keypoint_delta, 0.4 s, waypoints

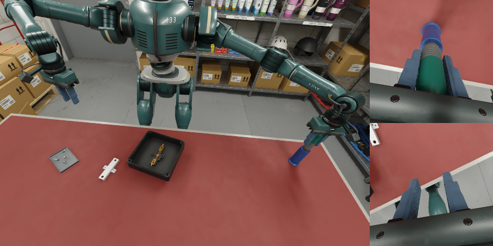R -418 421 524, 0 100 0, -94 -1 35, 33. L 555 526 436, 0 100 0, -100 0 8, 30. Base. Camera 677, 4 71 70, 100 -5 0

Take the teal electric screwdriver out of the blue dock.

R484537477493499514507499485 L500475501529500499470500503 B500500500
